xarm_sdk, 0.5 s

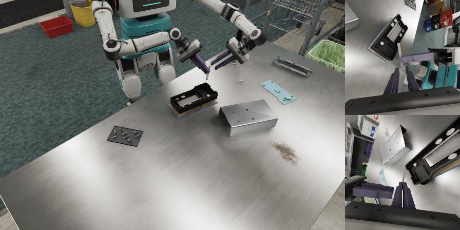R 494 154 910, 45 54 -72, -45 -56 -70, 4. L 493 204 930, -45 -54 -72, -46 -55 70, 22. Base. Camera 1470 -531 1745, -64 32 -70, 44 90 1
right.set_servo_cartesian([494.2, 154.1, 909.8, -135.7, -0.5, -39.1])
right.set_gripper_position(25)
left.set_servo_cartesian([492.6, 203.5, 930.4, 135.7, 0.0, -39.7])
left.set_gripper_position(149)
base.move(0.0, 0.0, 0.0)

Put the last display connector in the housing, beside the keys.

right.set_servo_cartesian([494.5, 154.0, 909.7, -135.6, -0.5, -39.1])
right.set_gripper_position(0)
left.set_servo_cartesian([492.6, 204.2, 930.2, 135.8, 0.0, -39.6])
base.move(65.1, 0.0, -0.1)
